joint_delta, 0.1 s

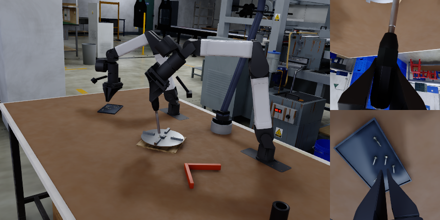R joints -46 18 99 63 88 110, 345 -526 52, 2 3 -100, 41 -91 -2, 8. L joints 44 14 79 46 91 1, 391 -20 201, 49 -46 -74, 68 73 0, 29. Camera 1032 922 531, -57 -76 -31, -81 58 6

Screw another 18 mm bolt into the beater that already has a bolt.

R482503521465523525501 L500500500500500500489
